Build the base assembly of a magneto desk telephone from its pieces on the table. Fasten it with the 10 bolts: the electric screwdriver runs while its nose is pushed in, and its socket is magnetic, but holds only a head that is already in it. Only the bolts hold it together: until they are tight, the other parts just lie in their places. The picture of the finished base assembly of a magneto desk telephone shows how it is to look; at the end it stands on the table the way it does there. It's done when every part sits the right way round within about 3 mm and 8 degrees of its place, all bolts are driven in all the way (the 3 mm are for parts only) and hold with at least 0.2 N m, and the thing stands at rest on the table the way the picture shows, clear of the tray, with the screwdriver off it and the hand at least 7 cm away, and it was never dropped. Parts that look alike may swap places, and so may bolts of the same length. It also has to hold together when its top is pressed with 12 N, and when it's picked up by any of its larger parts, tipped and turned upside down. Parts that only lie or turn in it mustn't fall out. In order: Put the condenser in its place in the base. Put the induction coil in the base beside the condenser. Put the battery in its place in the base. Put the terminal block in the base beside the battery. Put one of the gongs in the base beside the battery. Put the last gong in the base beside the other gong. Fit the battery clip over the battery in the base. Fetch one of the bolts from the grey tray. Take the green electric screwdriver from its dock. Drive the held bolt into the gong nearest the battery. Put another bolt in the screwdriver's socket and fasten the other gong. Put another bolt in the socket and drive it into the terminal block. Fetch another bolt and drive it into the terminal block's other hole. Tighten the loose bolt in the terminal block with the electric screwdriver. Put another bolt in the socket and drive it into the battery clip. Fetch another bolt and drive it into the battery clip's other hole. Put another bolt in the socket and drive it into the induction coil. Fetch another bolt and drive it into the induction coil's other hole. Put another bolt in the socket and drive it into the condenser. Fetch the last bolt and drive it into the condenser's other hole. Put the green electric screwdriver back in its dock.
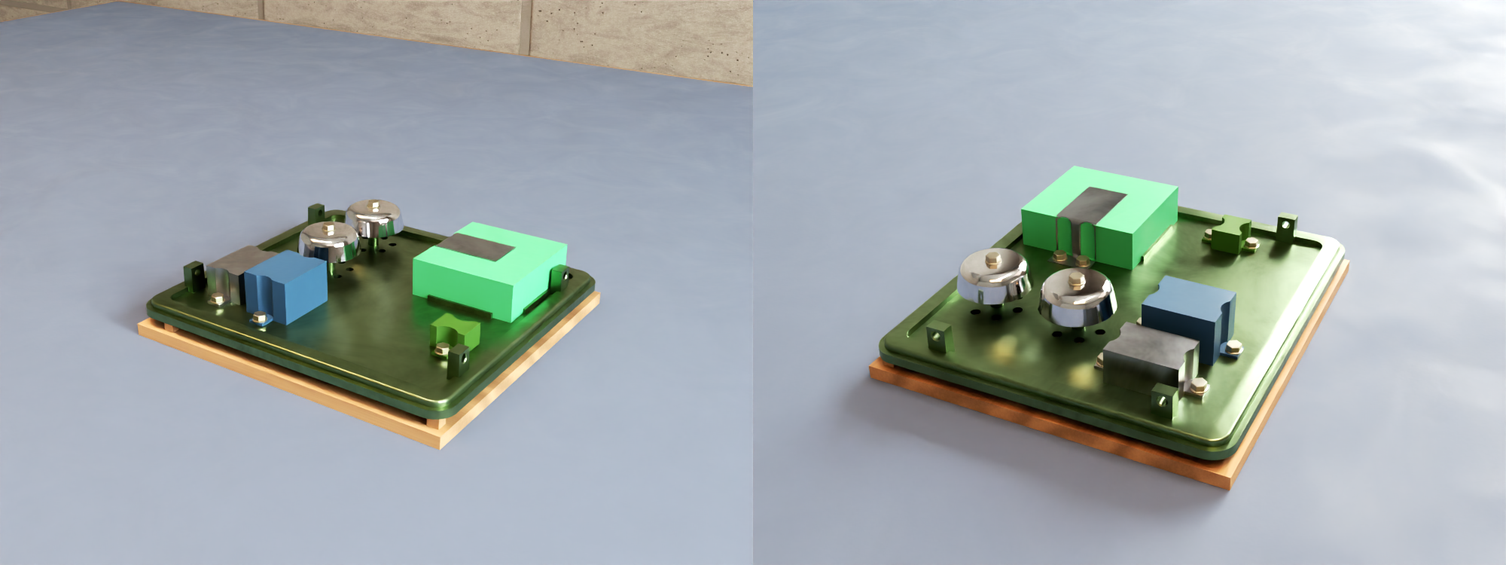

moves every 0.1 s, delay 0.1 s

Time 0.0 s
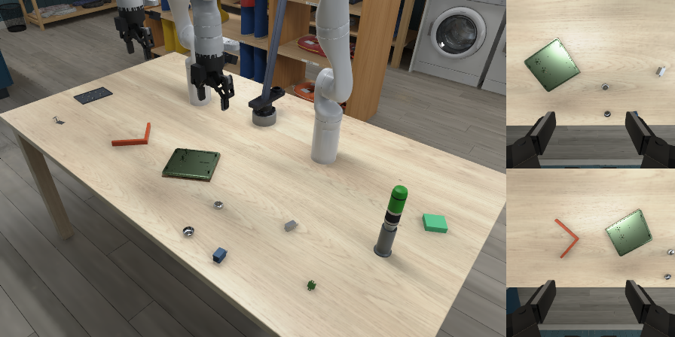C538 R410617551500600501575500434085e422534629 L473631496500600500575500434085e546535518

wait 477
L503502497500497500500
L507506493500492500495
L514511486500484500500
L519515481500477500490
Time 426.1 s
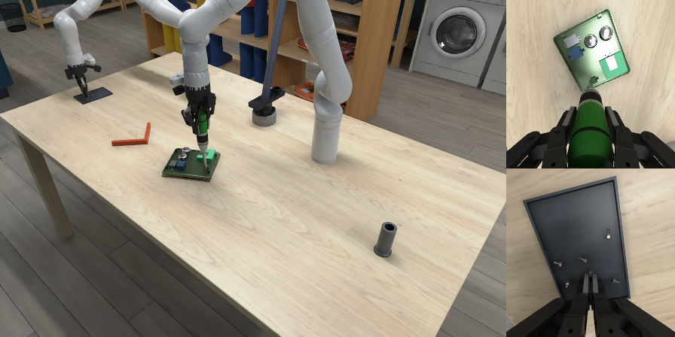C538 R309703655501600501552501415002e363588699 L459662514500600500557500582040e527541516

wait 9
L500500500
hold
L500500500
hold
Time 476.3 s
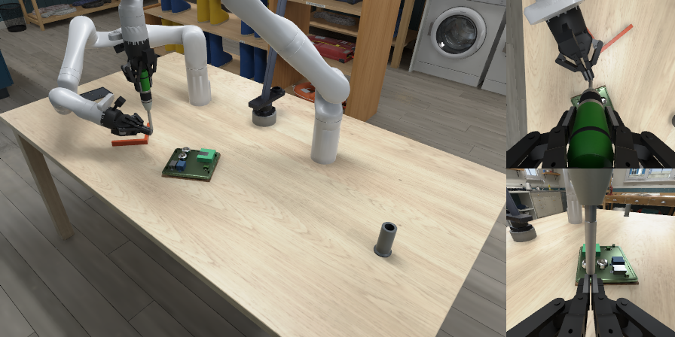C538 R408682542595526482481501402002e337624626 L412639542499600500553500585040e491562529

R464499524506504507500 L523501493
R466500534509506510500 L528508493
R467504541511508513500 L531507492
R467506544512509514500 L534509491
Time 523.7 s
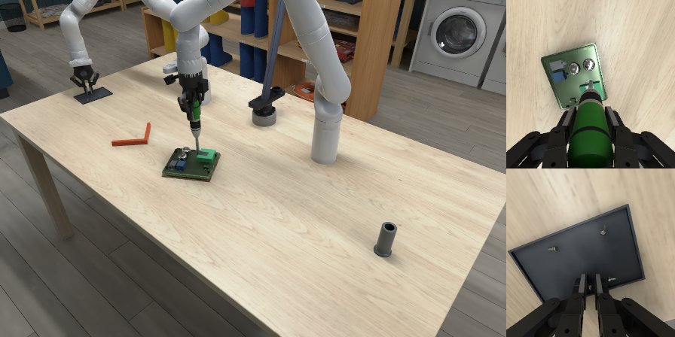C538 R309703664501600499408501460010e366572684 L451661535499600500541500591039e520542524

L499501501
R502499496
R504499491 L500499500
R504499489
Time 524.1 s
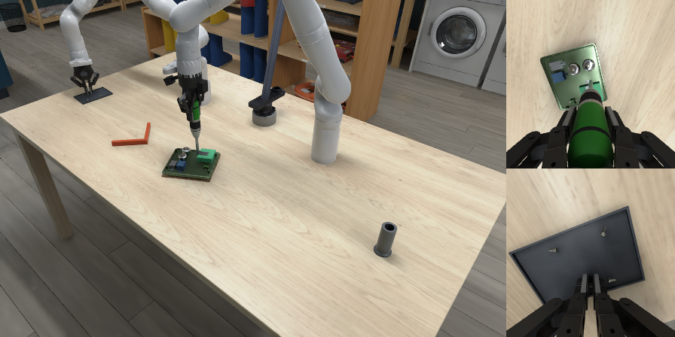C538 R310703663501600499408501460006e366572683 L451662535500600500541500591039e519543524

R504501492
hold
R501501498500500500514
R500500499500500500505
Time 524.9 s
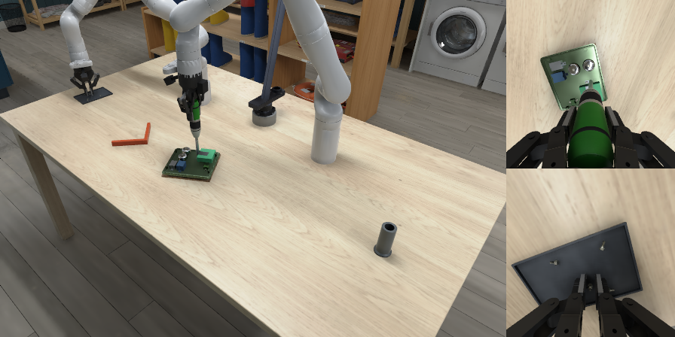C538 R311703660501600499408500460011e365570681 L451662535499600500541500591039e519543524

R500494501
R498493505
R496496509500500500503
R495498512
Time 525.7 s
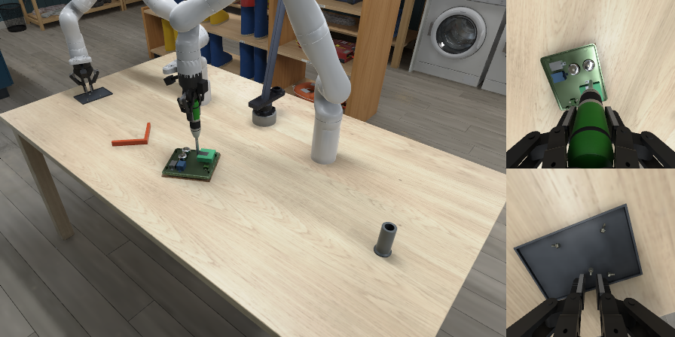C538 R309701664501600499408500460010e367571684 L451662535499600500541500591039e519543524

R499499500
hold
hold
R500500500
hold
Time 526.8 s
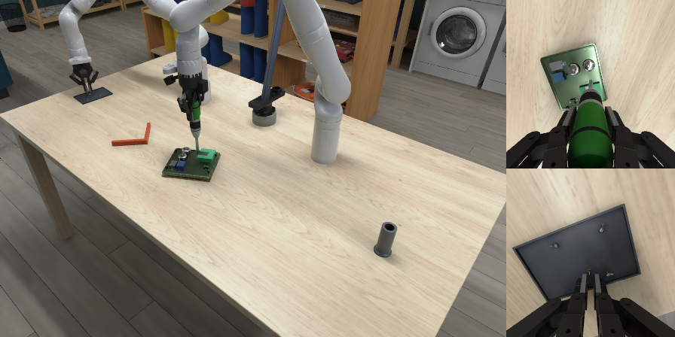C538 R309701664501600499408500460007e366569680 L451662535499600500541500591039e519543524

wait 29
R500501500 L500499500
R500502501 L500500500
R500503501 L501500500
R500504501 L501500499
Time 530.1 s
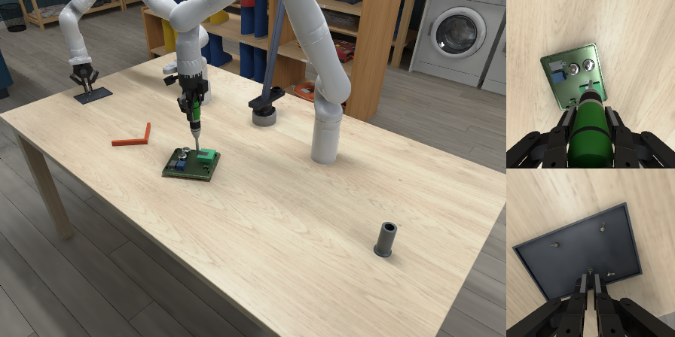C538 R309701665501600499408500460007e366569680 L451662535499600500541500591039e519543524

R500505500
R500505500 L501500499
L500500500
R500501500 L499500501
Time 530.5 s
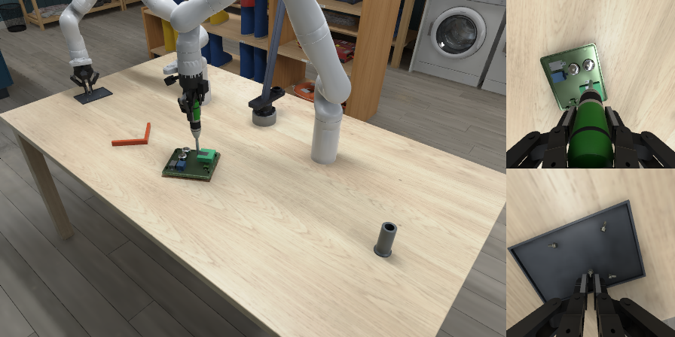C538 R309703665501600499408500460007e365570680 L451662535499600500541500591039e519542524

hold
R500500500500500500493
hold
hold
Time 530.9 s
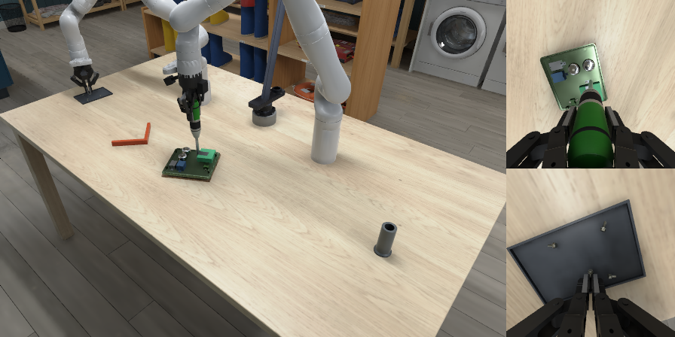C538 R309703665501600499408500460002e365570680 L451662535499600500541500591039e519543524

hold
hold
hold
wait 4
Re499498495
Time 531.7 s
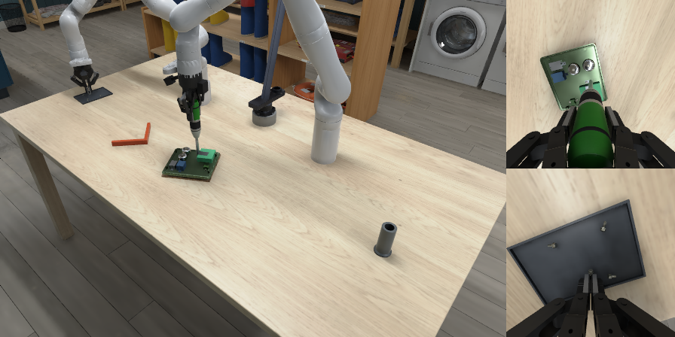C538 R309703665501600499408500460002e365570680 L451662535499600500541500591039e519543524

hold
hold
R500500500
hold
hold
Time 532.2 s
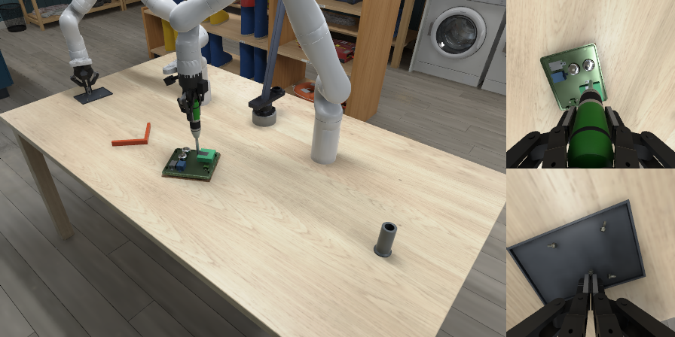C538 R309703665501600499408500460002e365570679 L451662535499600500541500591039e519543524

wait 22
R500499500
R502493498 L500502500
R504487495499499499500 L500504500
R513486484496498497500 L500505500
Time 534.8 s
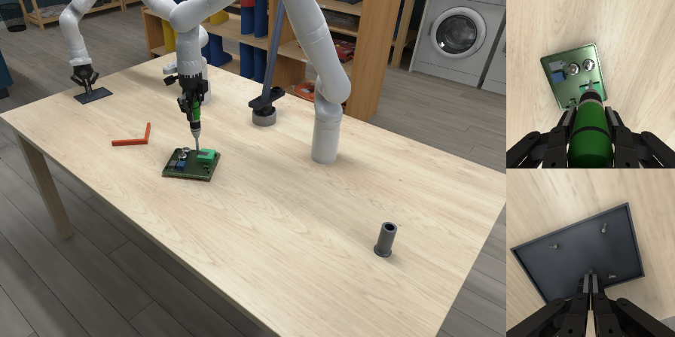C538 R309702664501600499408501460002e366569679 L451662535499600500541500591039e519543524

R523490472493497495500 L500504500
R531493462491497493500 L500504500
R533494458489496492500
R535495457488496492500
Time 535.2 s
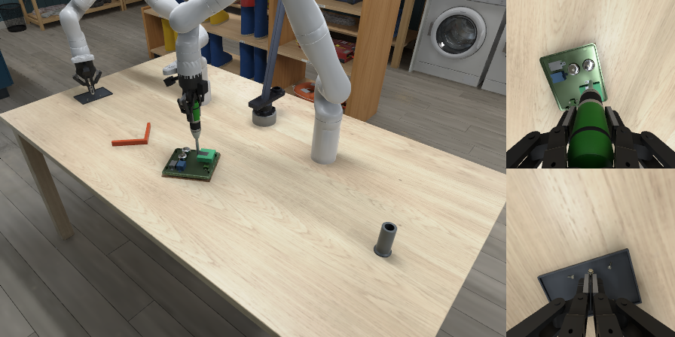C538 R319697652509599489410503456002e369566680 L451663535500600500541500591039e518543524

R535495457488496492500
R536495457489496491500
R537495456489496491500
R537495456489496492500
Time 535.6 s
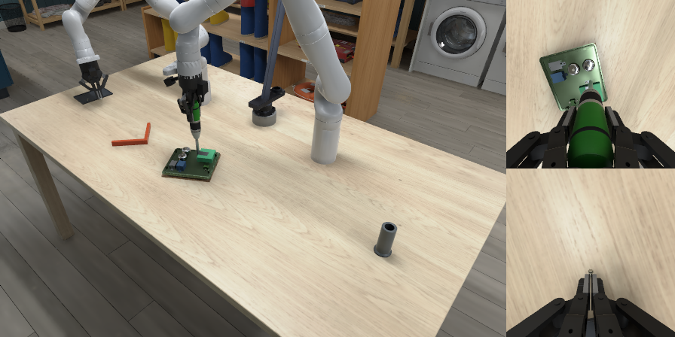C538 R334695634521594475414506450002e370567682 L451663535499600500541500591039e518543524

R536495457489496492500
R536495457488496492500
R536495457488496491500
R536494457489497492500
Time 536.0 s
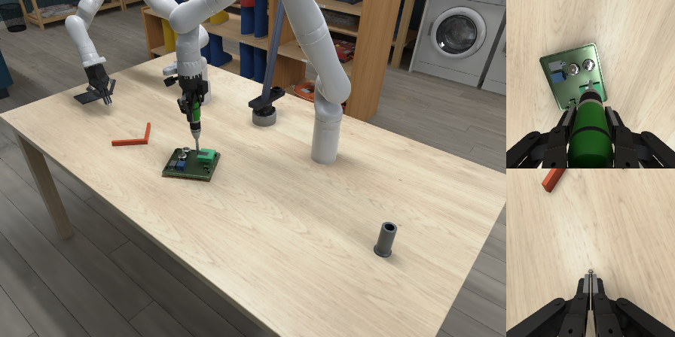C538 R350693615533586462418507444002e368570684 L451663535500600500541500591039e518543524

R536494457489497492500 L500503500
R536494457489496492500
R535495458489496492500 L500504501
R535494457488496492500
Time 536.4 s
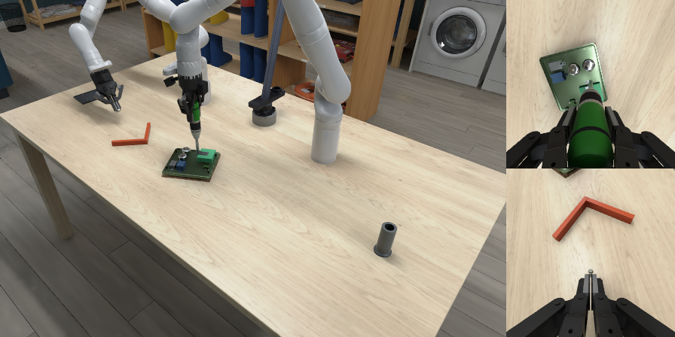C538 R363690600543577453421507439001e363576684 L451663535500600500541500591039e518543524

R535494458488496492500
R535494458489496492500 L500503500
R535494458489497492500
R536494458489497492500
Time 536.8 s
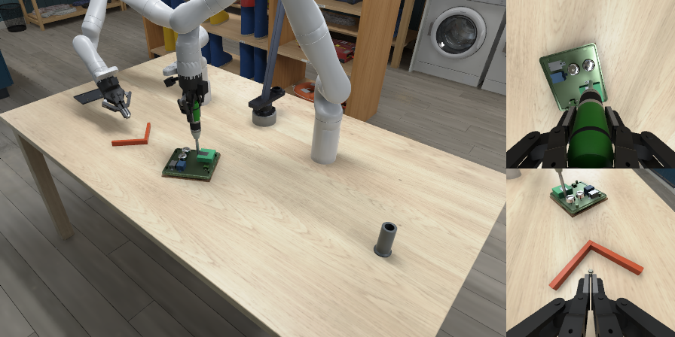C538 R379687579556561444426506433001e354587683 L451663535500600500541501591039e518543524

R535495458489497492500 L500504500
R536494457489496492500
R535494458489496492500
R533494460490497493500
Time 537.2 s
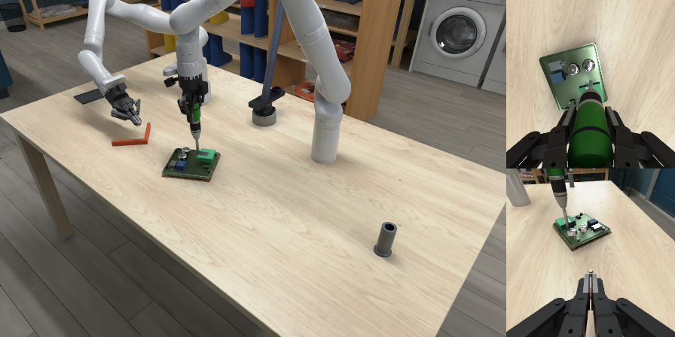C538 R395685561566544439431503428001e345603677 L451663535500600500541500591039e518543524

R530495464490498494500
R525496470492498495500
R520497477494498495500
R513498484495499497500
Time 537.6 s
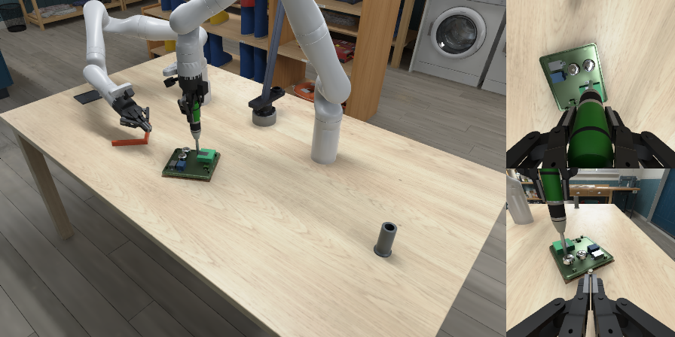C538 R407683547572530437434500425001e338620667 L451664535500600500540501591039e518543524

R509499489497499498500
R504499495499500499500
L500504500
hold
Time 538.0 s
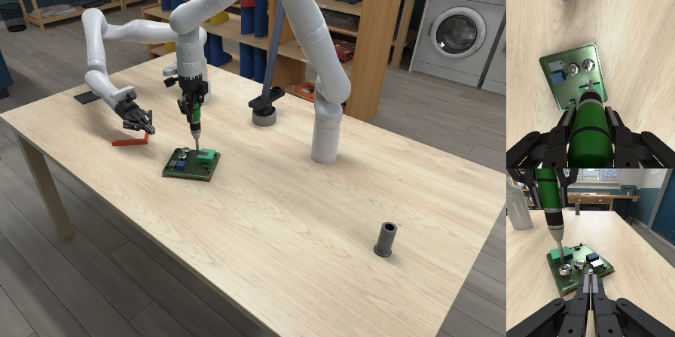C538 R410682543573526437435499424001e336627663 L451664535500600500541500591039e518543524

R500501500
L500502500
L500500501
L500499501
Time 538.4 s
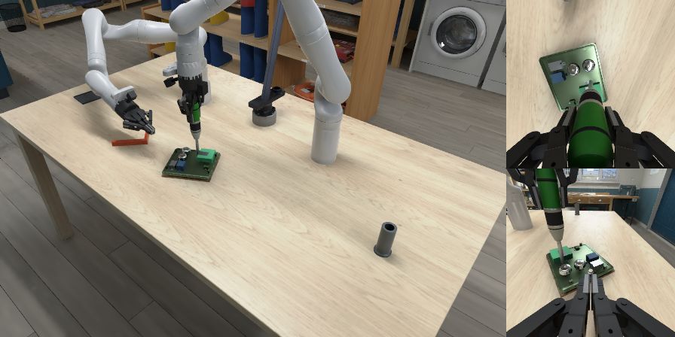C538 R410682544573526437435499424001e337627663 L451663535500600500541500591039e518543524

L500499501
hold
hold
hold
hold
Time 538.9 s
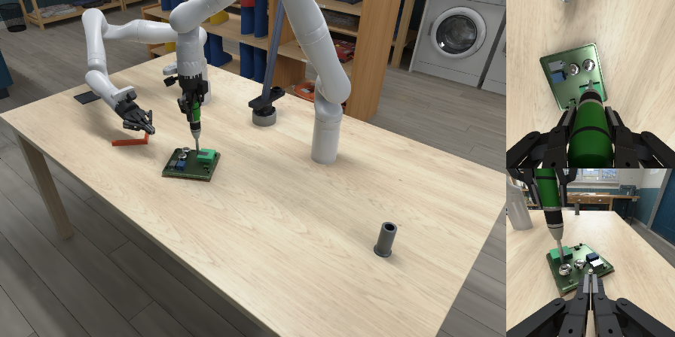C538 R410682544573526437435499424002e337627663 L451663535499600499541501591039e518543524

hold
hold
hold
hold
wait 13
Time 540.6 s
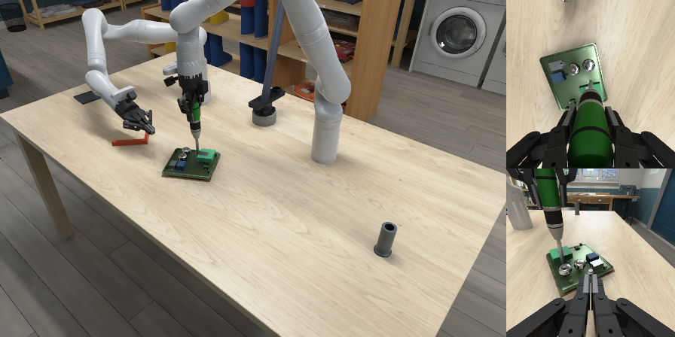C538 R410682544573526437435499424002e337627663 L451663535499600499541501591039e518543524

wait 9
L500500500501498501500
L500500500501496501500
L500499500
L500498500
L500497501
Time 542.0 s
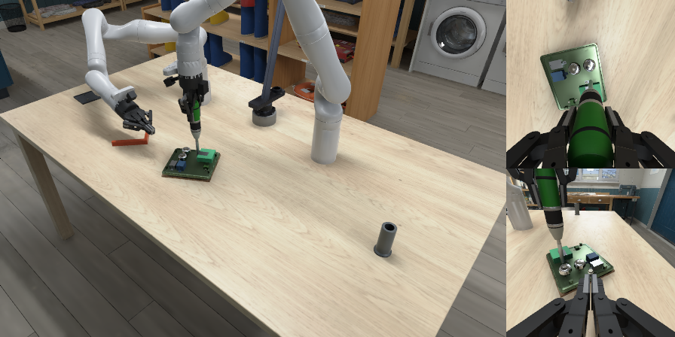C538 R410682544573526437435499424002e337627663 L451663535499600500538501593039e519543524

hold
L499495500
L499493500
L499491500
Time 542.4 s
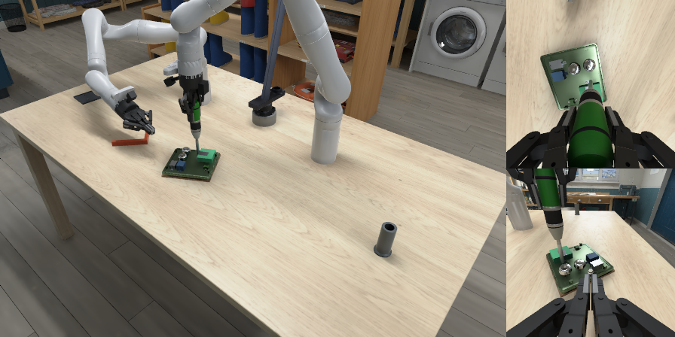C538 R410682544573526437435499424002e337627663 L451663535499600499538501593039e519543525

L500491500
L500488500
L500484500
L500483499
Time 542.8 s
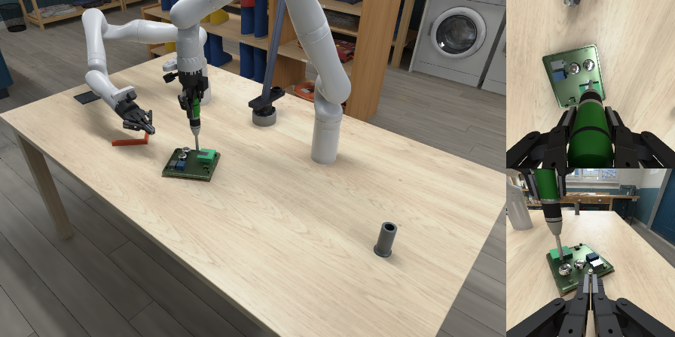C538 R410682544573526437435499424002e337627663 L451659536499600500538500593039e521542525

L500484499
L500488500
hold
L500499500
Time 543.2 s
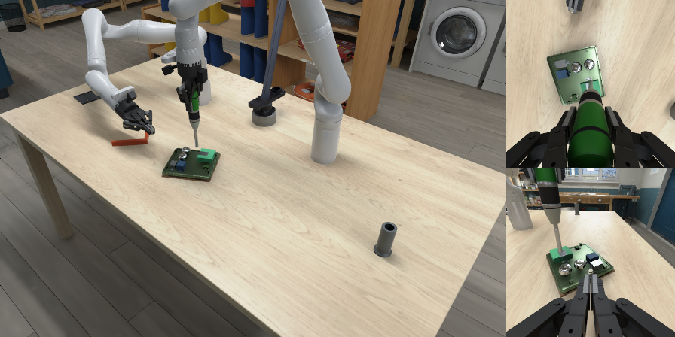C538 R410682544573526437435499424002e337627663 L451653536498600500538500593039e523540525

hold
hold
hold
hold
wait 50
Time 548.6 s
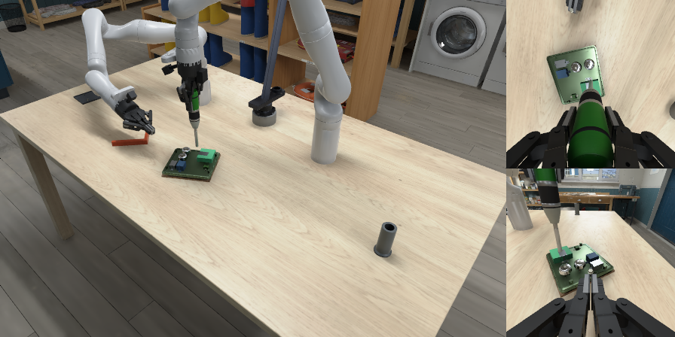C538 R410682544573526437435499424001e337627663 L451653536499600500538500593039e523540525

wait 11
L497497500500501499500
L492494501500504499500
L485490502500508500500
L477486504500513500500
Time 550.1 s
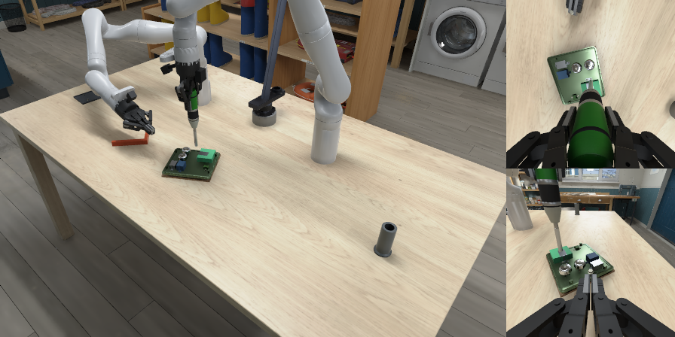C538 R410682544573526437435499424001e337627663 L449652536500600500540500592039e522541525

L469482505500517500500
L465480507500519500500
L463479507499520500500
L464480507500520500500
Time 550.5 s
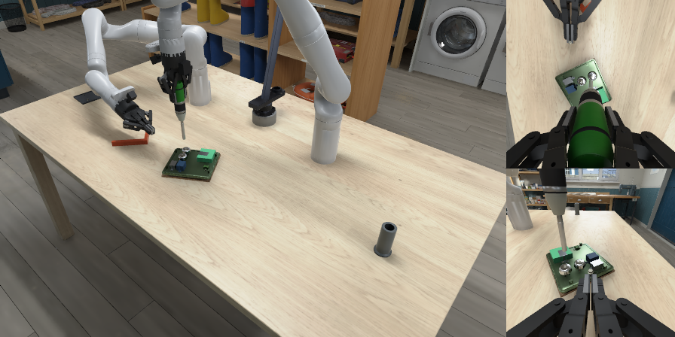C538 R410682544573526437435499424001e337627663 L438645537499600500560500580039e513546524

L465481506500519500500
L467481505500517501500
L470483505500516500500
L473486505500515500500
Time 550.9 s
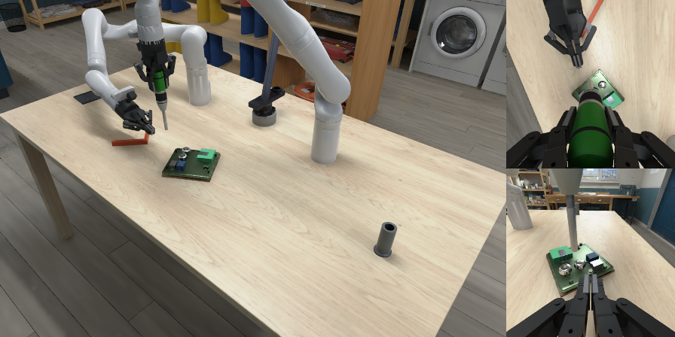C538 R410682544573526437435499424001e337627663 L425638540500600500578500563039e500554524

L478493503500512500500
L484501503500508501500
L489507501499505501500
L495508501
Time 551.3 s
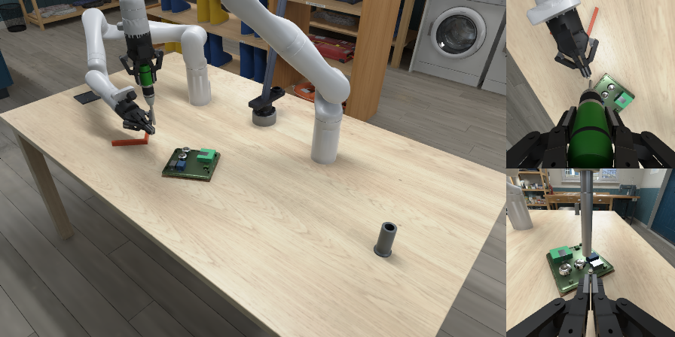C538 R410682544573526437435499424001e337627663 L414634542500600500589500545039e491562527

L499506501
R500499500 L500502500
hold
hold
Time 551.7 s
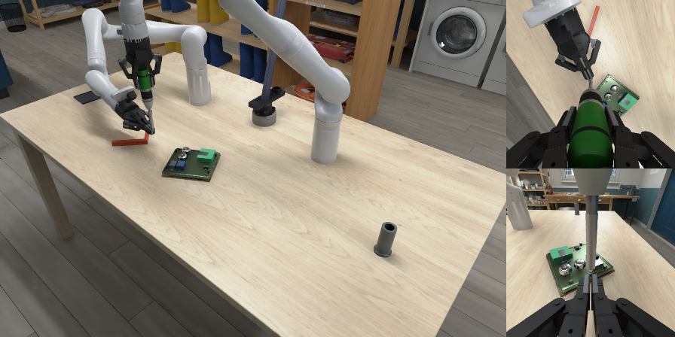C538 R410682544573526437435499424001e337627663 L413637542500600499590500544039e490563527

hold
hold
hold
L500499500
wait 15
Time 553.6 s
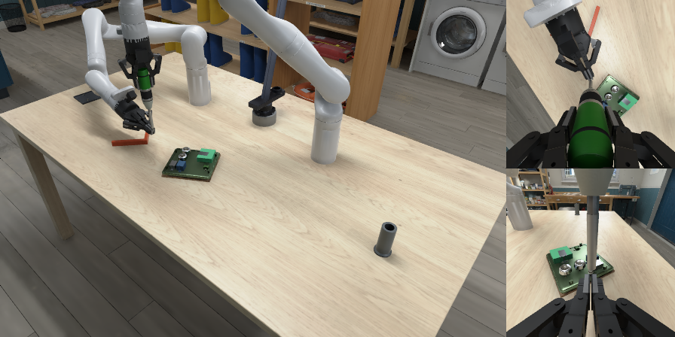C538 R410682544573526437435499424001e337626663 L413637542500600500590500544039e490563527

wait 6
L500500501
L500501501
hold
L500500500
L500500500
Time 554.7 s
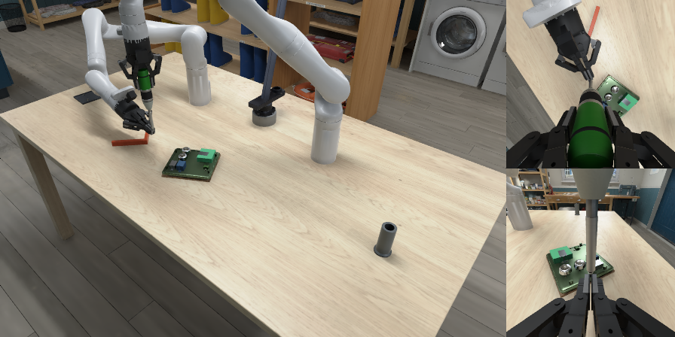C538 R410682544573526437435499424001e337626663 L413638542500600500590500544039e490563527

L500501500500499500500
L500501500500496500500
L500501500500496500500
L500500500500504500500
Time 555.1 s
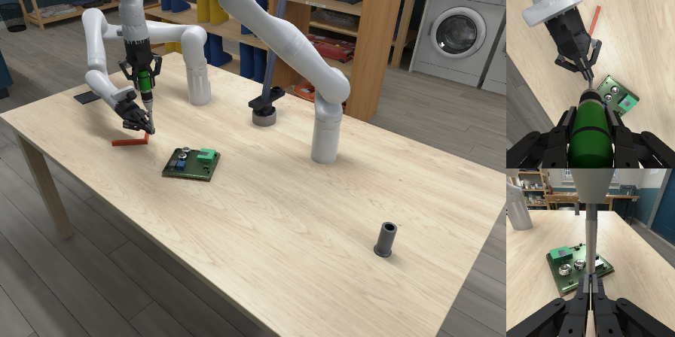C538 R410682544573526437435499424001e337626663 L413639542500600500589500546039e490563527

L500500500500511500500
L500500500500505500500
L500499500500497500500
L500499500500495500500
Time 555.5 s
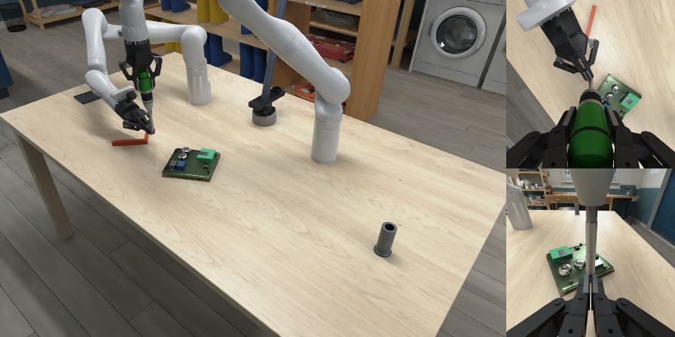C538 R410682544573526437435499424001e337626663 L413639542500600500592500540039e490563526

hold
hold
hold
hold
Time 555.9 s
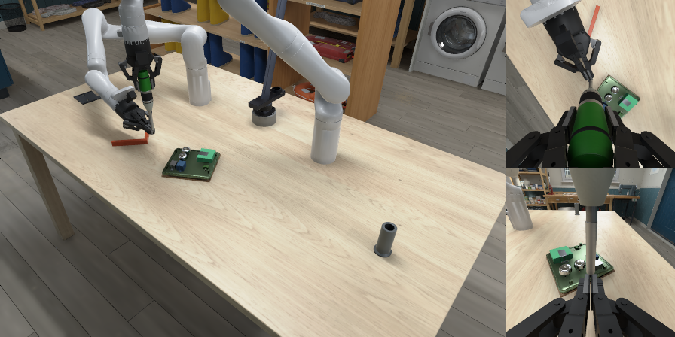C538 R410682544573526437435499424001e337626663 L413639542500600500590500544039e490563527

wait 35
R500500500500500500514
R500500500500500500504
hold
R496499503 L500495500
R491497508 L501489499
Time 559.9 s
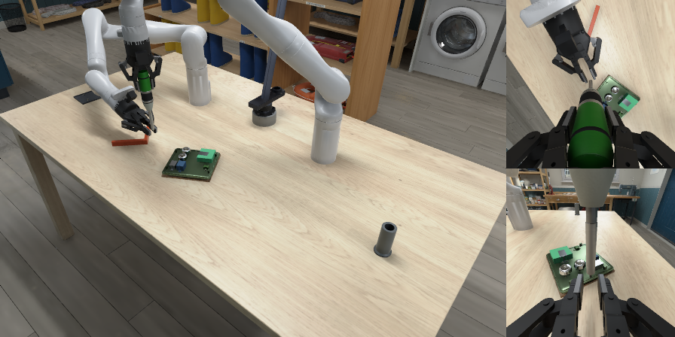C538 R410682544573526437435499424020e337626663 L413639542500600500590500544039e490563527

R482495514504502498500 L506490493
R477494519510505496500e508469516 L513498484
R475496520517508493500 L521508473
R478498518522510491500 L527512467501500500500
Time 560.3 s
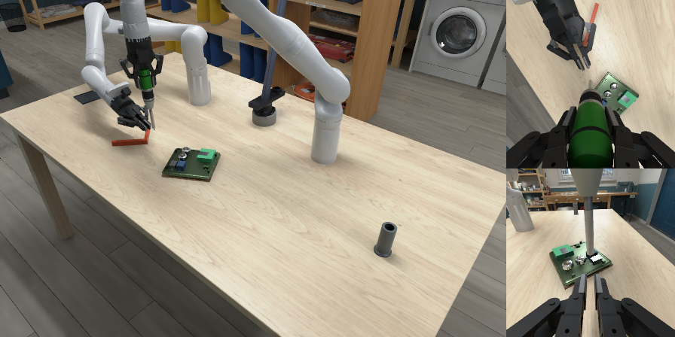C538 R403680549571529436432506427010e338620669 L415637539500600499590500543039e493561525

R479500516525512490500 L530513465
R480500517526513490500 L531515464
R480500517526513490500 L531515465500500500500
R479500517526514490500 L529514465
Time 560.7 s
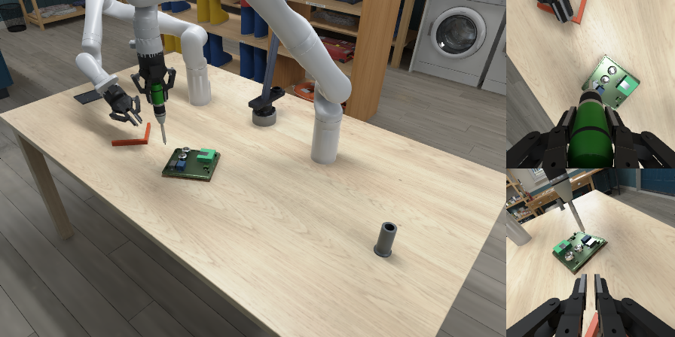C538 R394680556565541436424538447010e344599670 L427644525500600500590500543039e505553515

R477500518525515490500 L524516471
R477501520524516490500 L516520480
R476502520524517490500 L509522490
R476503521524517491500 L504520496
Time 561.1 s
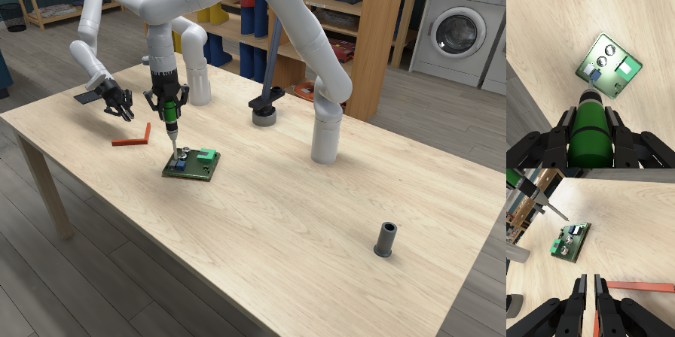C538 R384680564559554440425563483010e353580665 L437651513499600501590500543039e513549509

R475503522523518492500 L501517499
R475504523522519492500 L500512500
R474504523522520493500 L500506501
R474504524521520493500
